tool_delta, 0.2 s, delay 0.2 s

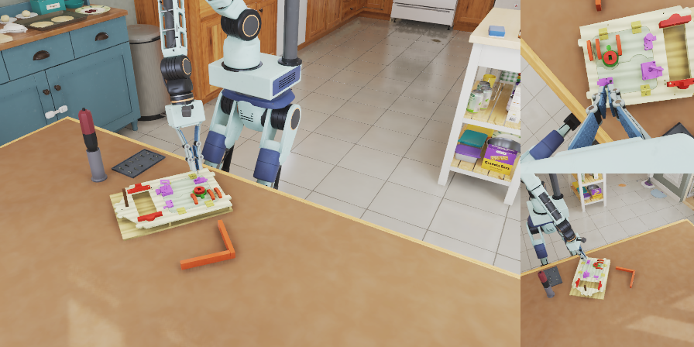R -191 702 1141, 15 95 -29, -86 -1 -50, 6. Base. Camera 773, 0 54 84, 100 0 0

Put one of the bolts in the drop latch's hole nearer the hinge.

R499501510499501501498 B500500500
